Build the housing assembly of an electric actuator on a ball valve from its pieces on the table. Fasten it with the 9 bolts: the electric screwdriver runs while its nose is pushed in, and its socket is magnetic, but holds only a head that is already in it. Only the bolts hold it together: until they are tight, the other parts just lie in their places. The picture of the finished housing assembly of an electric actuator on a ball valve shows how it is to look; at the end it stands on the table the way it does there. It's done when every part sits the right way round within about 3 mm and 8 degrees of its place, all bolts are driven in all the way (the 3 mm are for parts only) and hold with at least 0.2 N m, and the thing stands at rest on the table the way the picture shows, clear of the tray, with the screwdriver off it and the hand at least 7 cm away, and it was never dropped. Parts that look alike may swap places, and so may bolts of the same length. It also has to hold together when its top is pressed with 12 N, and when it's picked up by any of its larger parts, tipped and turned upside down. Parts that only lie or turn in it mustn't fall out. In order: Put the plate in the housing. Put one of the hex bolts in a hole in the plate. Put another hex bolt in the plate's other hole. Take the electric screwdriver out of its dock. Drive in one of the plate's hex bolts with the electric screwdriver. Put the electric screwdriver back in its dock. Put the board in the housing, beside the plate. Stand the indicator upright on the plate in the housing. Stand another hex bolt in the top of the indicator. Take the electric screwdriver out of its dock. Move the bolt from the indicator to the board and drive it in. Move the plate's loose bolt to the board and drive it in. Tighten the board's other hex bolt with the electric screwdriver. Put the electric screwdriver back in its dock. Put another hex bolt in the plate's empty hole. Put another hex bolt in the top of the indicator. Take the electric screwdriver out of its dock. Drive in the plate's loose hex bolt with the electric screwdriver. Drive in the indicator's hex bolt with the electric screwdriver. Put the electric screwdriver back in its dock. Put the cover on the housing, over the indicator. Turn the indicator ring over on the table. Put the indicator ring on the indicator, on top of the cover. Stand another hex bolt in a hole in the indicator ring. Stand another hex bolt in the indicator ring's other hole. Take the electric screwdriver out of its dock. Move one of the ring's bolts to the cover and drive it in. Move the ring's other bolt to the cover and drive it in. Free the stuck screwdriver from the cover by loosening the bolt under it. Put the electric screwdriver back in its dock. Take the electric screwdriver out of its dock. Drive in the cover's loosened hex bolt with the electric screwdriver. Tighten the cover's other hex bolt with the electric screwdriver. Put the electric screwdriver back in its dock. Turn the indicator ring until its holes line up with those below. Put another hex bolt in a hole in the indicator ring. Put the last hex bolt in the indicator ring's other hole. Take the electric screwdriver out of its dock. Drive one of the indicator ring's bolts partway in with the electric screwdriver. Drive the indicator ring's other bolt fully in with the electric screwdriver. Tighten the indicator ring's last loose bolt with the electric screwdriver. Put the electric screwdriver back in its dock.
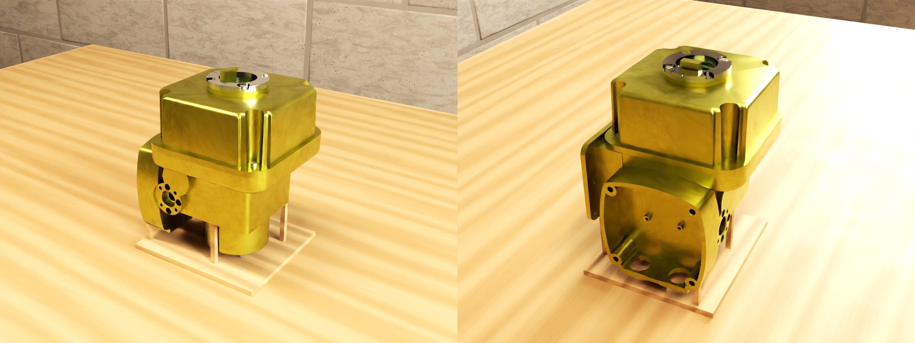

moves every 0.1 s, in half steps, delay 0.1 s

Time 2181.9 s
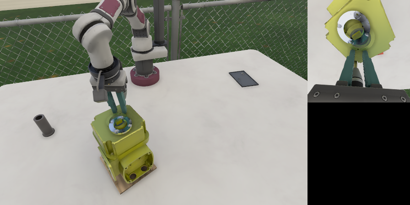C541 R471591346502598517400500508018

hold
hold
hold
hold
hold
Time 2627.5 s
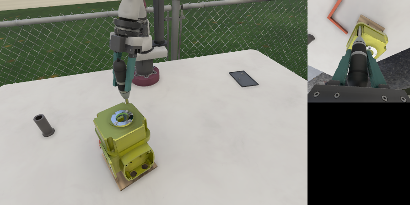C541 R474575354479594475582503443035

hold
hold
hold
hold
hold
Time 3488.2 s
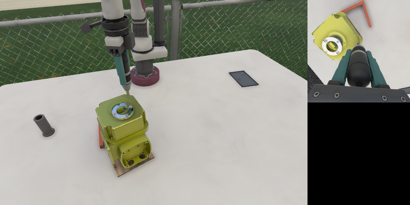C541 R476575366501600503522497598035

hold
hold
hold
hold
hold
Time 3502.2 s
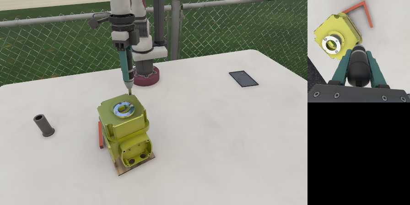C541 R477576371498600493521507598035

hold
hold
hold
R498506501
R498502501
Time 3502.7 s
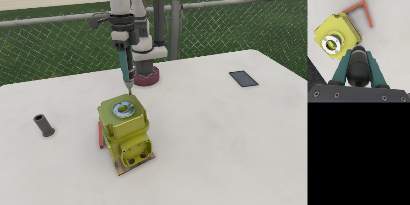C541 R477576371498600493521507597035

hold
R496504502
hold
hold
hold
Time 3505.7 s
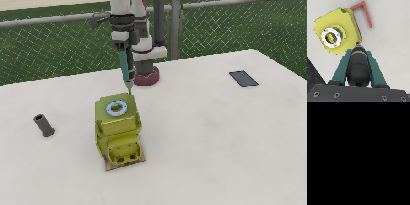C541 R477576371498600494522507597035

hold
hold
hold
hold
hold
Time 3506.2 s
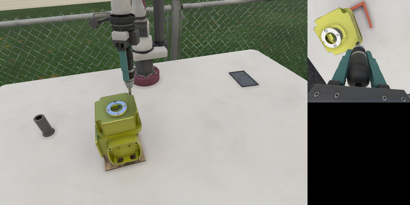C541 R477576371498600494522507597035

hold
hold
hold
hold
R498506501
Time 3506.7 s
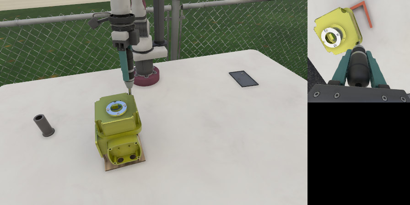C541 R477576371499600493522507597035

R498502501
R497502499
hold
hold
hold
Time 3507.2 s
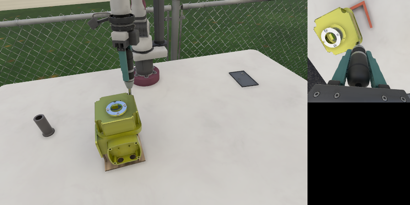C541 R477576371498600493522507597035

hold
R500502500
R505502497502500504500
R511498494504500507500
R511500494506500506500
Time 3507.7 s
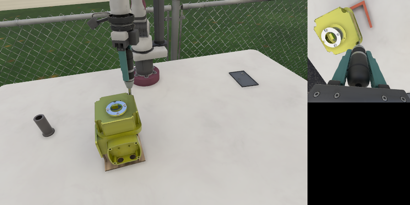C541 R478576370496600495522506597035

R505500493508502502500
R501500490511500499500
R501500493509500500500
R498500492510500497500
R499502494510502497500
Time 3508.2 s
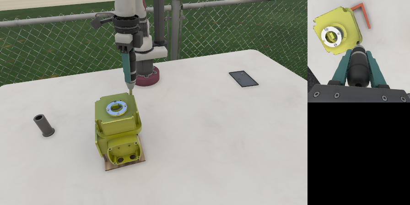C541 R479576369494600501522500598035

R498502496
R499500498504500500500
hold
hold
hold
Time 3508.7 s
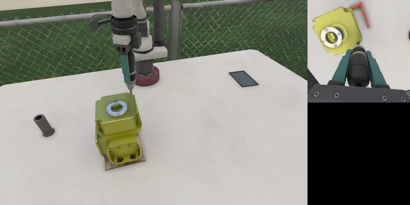C541 R479576368496600503522498597035

R499502498
hold
hold
hold
hold
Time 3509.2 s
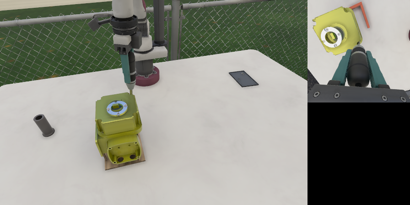C541 R479576368496600503522498598035

hold
hold
hold
hold
R495498498505500497500
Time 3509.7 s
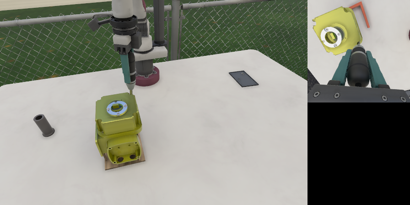C541 R479575368497600504522497597035

R491490496506500494500
R489492497507502492500
R490494499508502489500
hold
R498498501
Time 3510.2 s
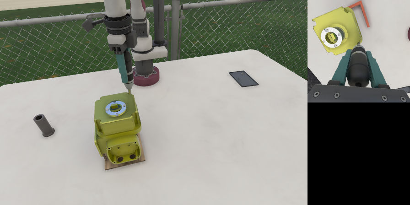C541 R477574367502600504522495597035

hold
hold
hold
hold
hold
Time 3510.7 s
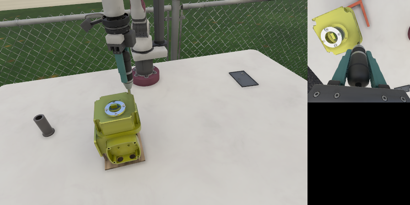C541 R477574367502600504522495597035

hold
hold
hold
R498498501
hold
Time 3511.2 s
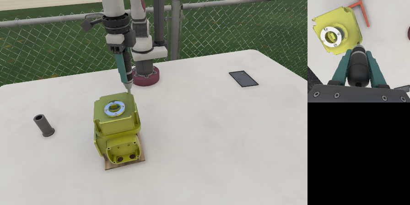C541 R476574367501600505522495597035

hold
R498500501508500498490
R498500501508500498490
R498500501507500496490
R499500503505500497490
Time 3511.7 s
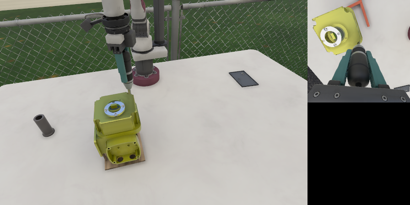C541 R476574367502600504522495597035

hold
hold
R498498501508500498490
R500500500508500498490
R500500500507500496490
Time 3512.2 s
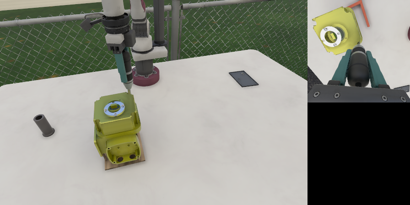C541 R476574367502600504522495597035

hold
hold
hold
hold
R499502503
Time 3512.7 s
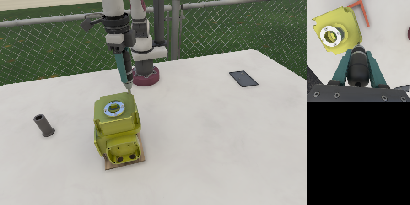C541 R477574367502600504522495597035

hold
R498500501
hold
R500500500
hold
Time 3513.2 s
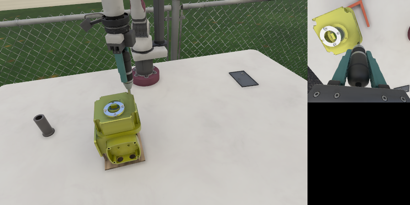C541 R476574367502600505522495597035

hold
hold
hold
hold
hold
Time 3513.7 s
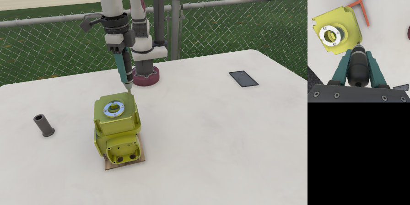C541 R477574367503600504522495597035

hold
hold
hold
hold
hold
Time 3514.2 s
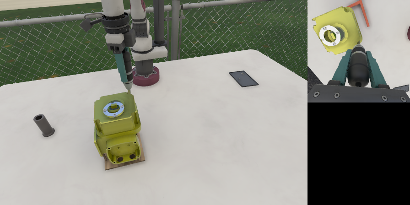C541 R477574367502600505522495597035

R498500501
hold
hold
hold
hold
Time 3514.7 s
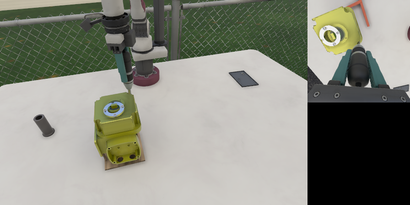C541 R477574367503600504522495597035

hold
hold
R498502501
R498500501
hold
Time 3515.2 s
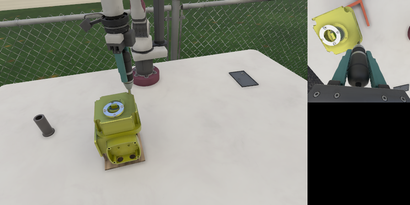C541 R477574367503600505522495597035

hold
hold
hold
hold
R498502501
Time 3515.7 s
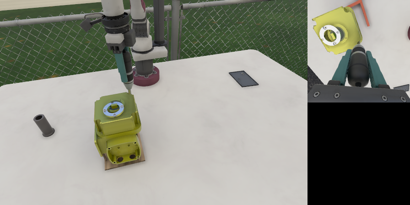C541 R477574367503600504522495597035

R498504501
R498502501
hold
hold
hold
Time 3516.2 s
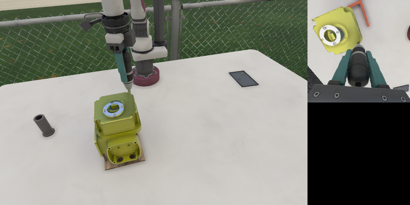C541 R477574367502600505522495597035

hold
hold
hold
hold
hold
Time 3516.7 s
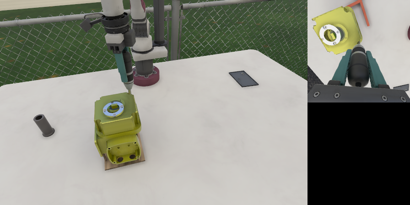C541 R477574367503600505522495597035

hold
hold
R497504499
R497500499
hold
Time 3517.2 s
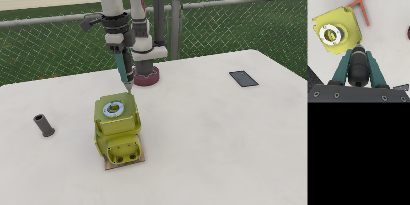C541 R477574367503600504522495597035

R498502501
hold
hold
hold
hold
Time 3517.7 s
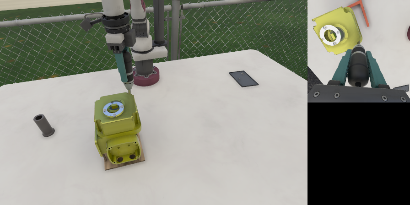C541 R477574367503600505522495597035

hold
hold
hold
hold
hold
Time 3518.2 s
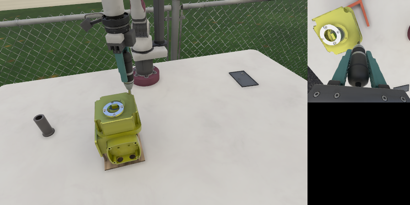C541 R477574367502600505522495597035

hold
hold
hold
hold
hold
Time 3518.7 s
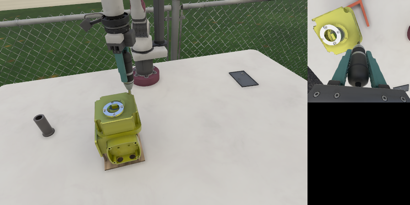C541 R477574368502600505522495597035

R498504501
R497502499
hold
hold
hold
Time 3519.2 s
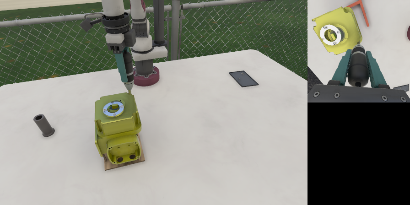C541 R477574368502600505522495597035

hold
hold
hold
hold
hold
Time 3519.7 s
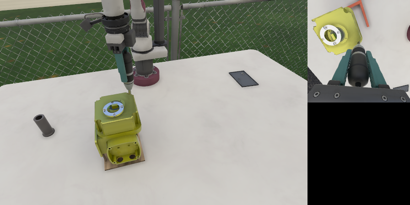C541 R477574367503600505522495597035

hold
hold
hold
hold
hold
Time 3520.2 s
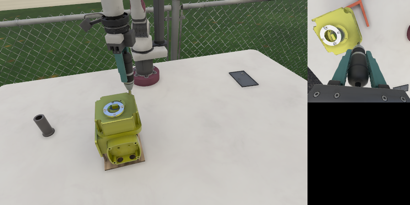C541 R477574367502600505522495597035

R498502501
hold
R498502501
hold
R500502500506500499490
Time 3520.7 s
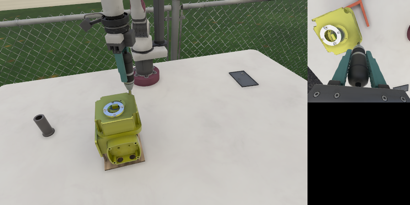C541 R476574367503600505522495597035

R500502500506500499490
R500502500505502497490
R500502500505502497490
hold
R498502501504500498500
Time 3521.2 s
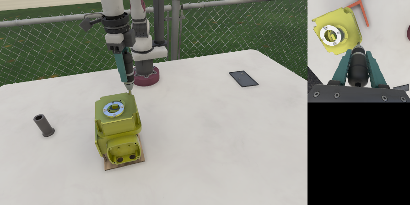C541 R477574367502600505522495597035

R498500501504500498500
R500500500503500501500
hold
R498502501500500500500
R498502501
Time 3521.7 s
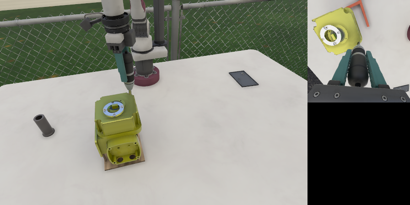C541 R477574368502600504522495597035

hold
hold
hold
hold
hold
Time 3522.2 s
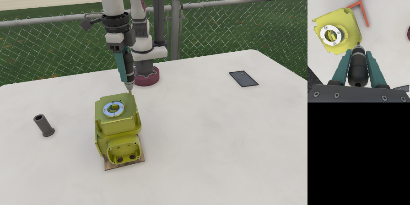C541 R477574368502600504522496597035

R500502500502500499490
R500502500502502499490
R500502500502500499490
R500502500502500499500
R499502498
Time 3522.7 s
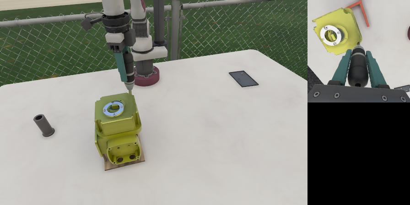C541 R476574368502600504522496597035

hold
hold
hold
hold
hold
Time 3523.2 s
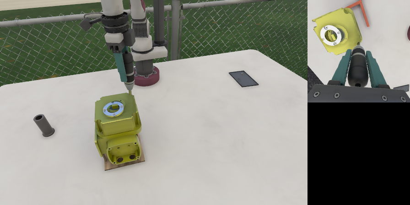C541 R476574368502600504522495597035

hold
hold
hold
hold
hold
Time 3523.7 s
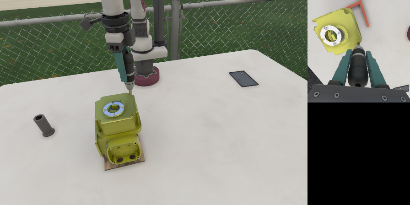C541 R476574368502600504522495597035

hold
hold
hold
hold
hold
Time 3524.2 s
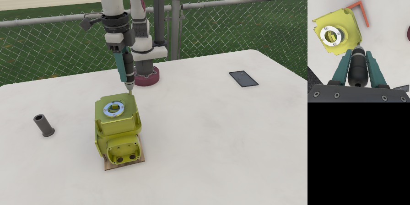C541 R476574368501600504522495597035

R502504499
R502502499
hold
hold
R502504499
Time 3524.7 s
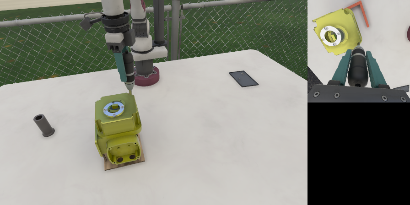C541 R476574368502600504522495597035

R502502499
R502504499
R502502499
hold
hold
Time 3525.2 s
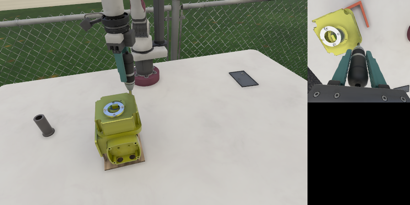C541 R476574368502600505522495597035

hold
hold
hold
hold
hold
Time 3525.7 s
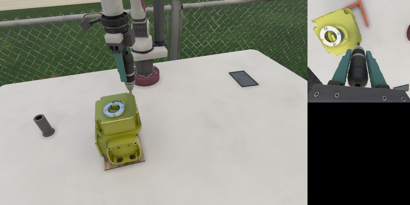C541 R476574368502600505522495597035

hold
hold
hold
hold
hold
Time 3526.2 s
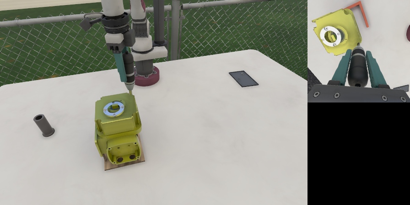C541 R476574368502600505522494597035

hold
hold
hold
hold
hold
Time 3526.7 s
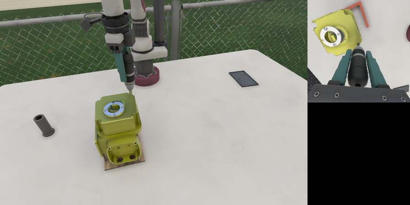C541 R476574368501600505522494597035

hold
hold
hold
hold
hold
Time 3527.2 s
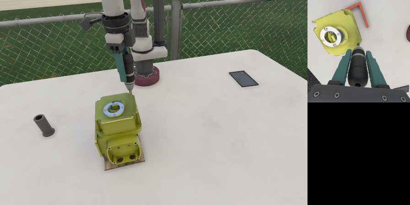C541 R476574368501600505522495597035

hold
hold
hold
hold
hold
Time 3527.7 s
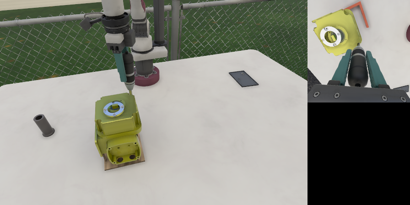C541 R476574368501600506522494597035

hold
R504504498498500496515
R504502498
R504500500
hold
